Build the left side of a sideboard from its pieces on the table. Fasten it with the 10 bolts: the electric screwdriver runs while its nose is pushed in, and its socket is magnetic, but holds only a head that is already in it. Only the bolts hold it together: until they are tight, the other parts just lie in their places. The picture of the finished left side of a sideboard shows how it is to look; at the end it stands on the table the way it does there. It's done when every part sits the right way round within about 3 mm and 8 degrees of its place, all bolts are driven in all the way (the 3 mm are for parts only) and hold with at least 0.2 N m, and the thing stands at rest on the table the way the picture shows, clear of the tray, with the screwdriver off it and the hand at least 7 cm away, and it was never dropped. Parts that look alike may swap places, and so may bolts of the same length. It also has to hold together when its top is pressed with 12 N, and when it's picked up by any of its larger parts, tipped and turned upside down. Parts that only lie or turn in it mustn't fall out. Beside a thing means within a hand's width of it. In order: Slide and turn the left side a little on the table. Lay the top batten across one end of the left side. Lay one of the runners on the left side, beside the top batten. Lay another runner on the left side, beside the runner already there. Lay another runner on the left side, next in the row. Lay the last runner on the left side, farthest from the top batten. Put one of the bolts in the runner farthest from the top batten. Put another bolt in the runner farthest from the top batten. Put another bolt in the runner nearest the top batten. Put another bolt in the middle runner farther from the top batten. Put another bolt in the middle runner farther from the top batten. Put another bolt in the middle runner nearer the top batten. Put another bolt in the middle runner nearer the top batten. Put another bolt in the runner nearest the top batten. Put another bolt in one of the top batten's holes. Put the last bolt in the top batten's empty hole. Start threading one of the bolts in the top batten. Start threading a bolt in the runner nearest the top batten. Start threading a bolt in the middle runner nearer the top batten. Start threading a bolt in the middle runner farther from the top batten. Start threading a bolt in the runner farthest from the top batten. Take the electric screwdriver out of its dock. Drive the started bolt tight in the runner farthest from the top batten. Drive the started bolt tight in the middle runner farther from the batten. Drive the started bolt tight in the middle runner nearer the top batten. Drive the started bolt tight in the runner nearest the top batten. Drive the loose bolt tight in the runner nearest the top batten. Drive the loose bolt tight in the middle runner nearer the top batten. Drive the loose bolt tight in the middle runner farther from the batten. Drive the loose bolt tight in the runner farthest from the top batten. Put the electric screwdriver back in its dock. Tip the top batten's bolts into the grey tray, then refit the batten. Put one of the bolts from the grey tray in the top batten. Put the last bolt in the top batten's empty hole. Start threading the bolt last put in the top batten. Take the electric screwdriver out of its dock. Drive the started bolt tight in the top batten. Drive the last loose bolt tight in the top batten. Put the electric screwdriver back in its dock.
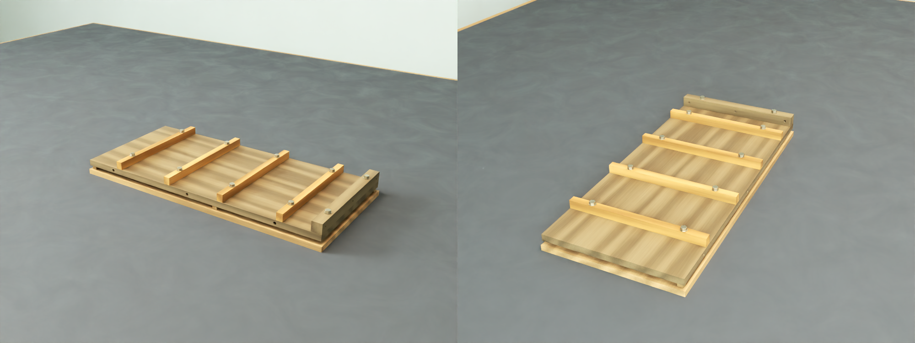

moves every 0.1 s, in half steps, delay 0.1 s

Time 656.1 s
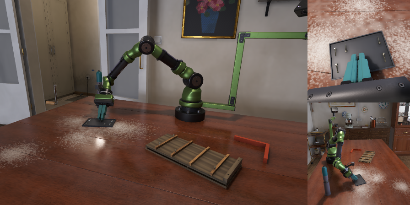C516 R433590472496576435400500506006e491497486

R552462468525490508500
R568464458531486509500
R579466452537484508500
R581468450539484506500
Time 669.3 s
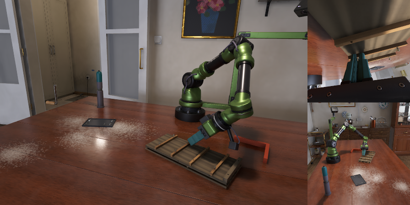C516 R537587410444573539435491425006e587498447

R500502500
R500506500500500500514
R500506500500500500505
hold
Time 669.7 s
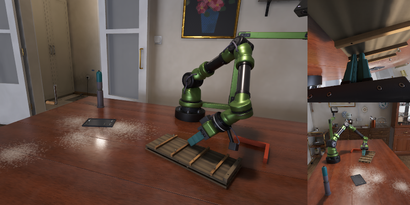C516 R537588410444573539435491425006e587498447

hold
hold
R500498500
R502494498
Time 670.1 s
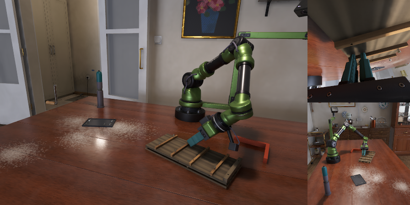C516 R537588410444573539435491425011e587498447

R502490498
R502490498
R502490498
R502490498
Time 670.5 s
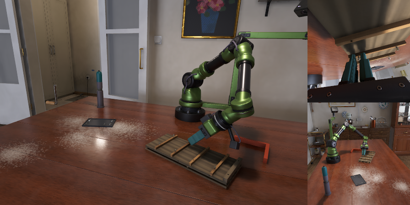C516 R537586410444573539435490425011e587497448

R502494498
hold
hold
hold
